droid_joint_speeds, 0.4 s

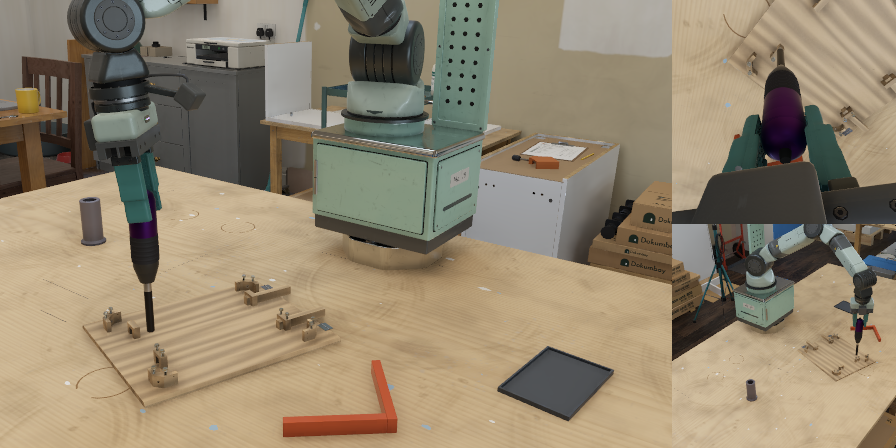R joints -15 51 -30 77 32 65 34, 568 -35 226, -7 10 -99, -83 -55 0, 35. Camera 1094 613 485, -78 -53 -33, -57 82 2

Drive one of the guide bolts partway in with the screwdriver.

[-0.02, 0.03, 0.02, 0.06, 0.02, -0.09, -0.01, 1.00]
